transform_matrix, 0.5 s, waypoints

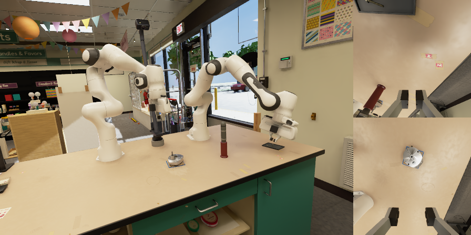R 386 -79 1050, -1 4 -100, 99 12 0, 42. L 603 537 861, -13 -28 -95, 96 20 -20, 11. Camera 1318 -375 1227, -91 38 -18, 40 91 -7
right matrix: -0.119 0.993 -0.006 0.386 0.992 0.120 0.037 -0.079 0.038 -0.001 -0.999 1.050; gripper: 0.042
left matrix: -0.245 0.960 -0.135 0.603 0.938 0.200 -0.283 0.537 -0.245 -0.196 -0.950 0.861; gripper: 0.011

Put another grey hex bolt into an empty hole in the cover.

right matrix: -0.117 0.993 -0.002 0.386 0.993 0.117 0.031 -0.079 0.031 0.002 -1.000 1.050
left matrix: -0.552 0.834 0.000 0.496 0.834 0.552 0.000 0.670 0.000 0.000 -1.000 0.853
